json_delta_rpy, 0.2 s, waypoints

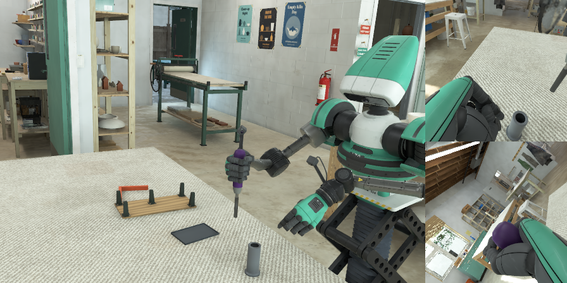R 645 82 347, -9 99 12, 99 8 8, 0, tips 35 63 103, 20 35 71, 5 36 68, -9 33 62, -22 32 59. L 563 131 173, 32 -55 -77, -87 -50 0, 0, tips 21 -44 81, 17 -48 125, 6 -43 74, -10 -40 66, -22 -39 60. Base. Camera 1269 931 686, -48 -84 -25, -87 49 5

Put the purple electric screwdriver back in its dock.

{"right": {"position": {"x": 1.2, "y": -1.1, "z": -0.3}, "rotation": {"roll": -0.3, "pitch": 0.0, "yaw": 0.0}, "thumb": {"thumb_x": -1.2, "thumb_y": 2.1, "thumb_z": -1.0}, "index": {"index_x": 1.5, "index_y": 10.0, "index_z": -16.4}, "middle": {"middle_x": 1.0, "middle_y": 9.8, "middle_z": -10.3}, "ring": {"ring_x": -1.3, "ring_y": 11.0, "ring_z": -7.2}, "little": {"little_x": 0.3, "little_y": 9.0, "little_z": -8.9}}, "left": {"position": {"x": 1.0, "y": -0.8, "z": -0.5}, "rotation": {"roll": 0.1, "pitch": 0.1, "yaw": 0.0}, "thumb": {"thumb_x": 0.0, "thumb_y": -0.1, "thumb_z": 0.1}, "index": {"index_x": -0.5, "index_y": -0.6, "index_z": -0.1}, "middle": {"middle_x": 0.0, "middle_y": 0.0, "middle_z": 0.1}, "ring": {"ring_x": 0.0, "ring_y": 0.0, "ring_z": 0.1}}, "base": {"forward": -18.0, "left": 27.9, "turn_left": 0.0}}
